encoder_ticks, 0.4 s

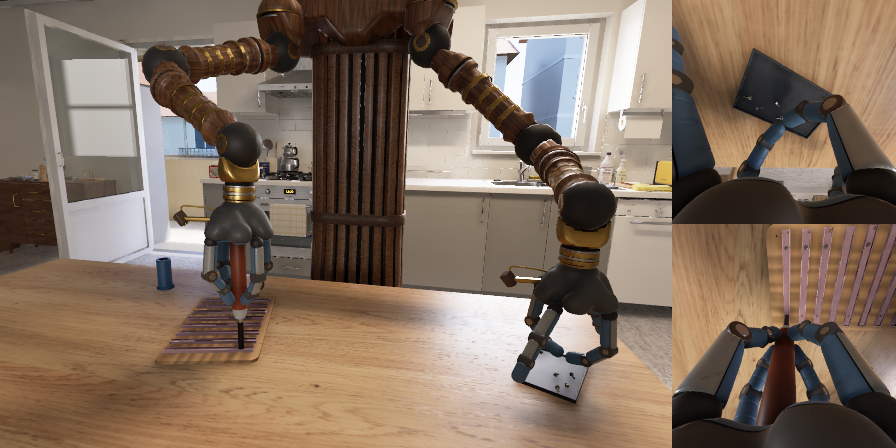R joints 25 76 -113 79 76 -64 -87, 729 -90 128, 6 -1 -100, -85 52 -6, 22, tips 0 -20 179, 21 0 178, 1 21 177, -21 1 177. L joints 66 48 -87 71 49 -80 53, 657 512 34, 0 0 -100, -70 -72 0, 5, tips 0 12 163, 145 0 158, 0 -12 163, -146 0 157. Torso joints 497. Base. Camera 1362 241 408, -96 -21 -20, -22 98 1
2330,2916,758,2949,2911,1321,1054,22,0,-20,179,21,0,178,1,21,177,-21,1,177,2804,2597,1056,2858,2607,1143,2654,5,0,12,163,145,0,158,0,-12,163,-146,0,157,497,0,0,2048

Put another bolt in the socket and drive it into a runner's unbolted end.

2326,2898,750,2931,2904,1334,1047,7,0,10,159,-20,1,147,0,-18,149,17,0,148,2800,2599,1058,2855,2609,1142,2654,5,0,12,163,146,0,158,0,-12,162,-146,0,157,495,0,0,2048
